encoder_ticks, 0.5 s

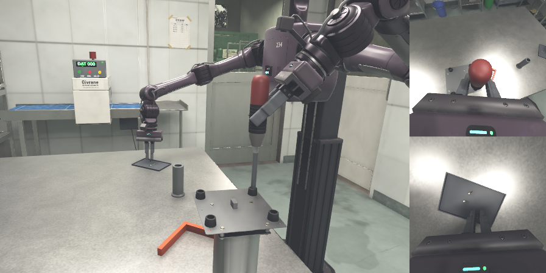R joints 66 29 -81 49 -70 -8 33, 596 -231 30, 4 11 -99, 96 -29 0, 9. L joints -46 71 73 101 -79 10 65, 450 516 352, 63 -24 -73, -37 -93 -1, 33. Torso joints 760. Base. Camera 687 989 447, -27 -93 -25, -96 27 3
2802,2373,1125,2602,1255,1956,2421,9,1526,2851,2879,3202,1154,2165,2790,33,760,0,0,2048

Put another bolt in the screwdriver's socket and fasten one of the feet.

2803,2372,1124,2601,1254,1956,2420,10,1526,2847,2876,3204,1157,2164,2787,0,760,0,0,2048
